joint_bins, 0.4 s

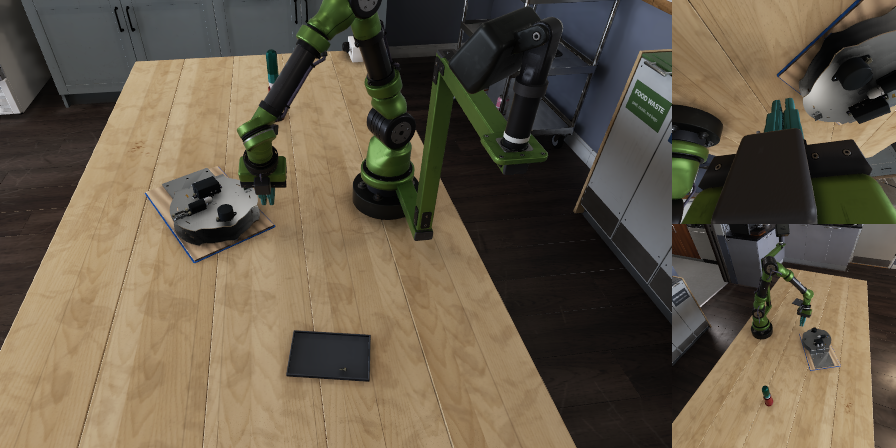R joints -20 14 9 122 -40 66 -59, 295 85 100, -1 -33 -94, 100 -10 2, 6. Camera 250 957 765, -9 -75 -65, -99 13 0

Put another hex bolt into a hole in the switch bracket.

159 121 128 128 157 114 39 0
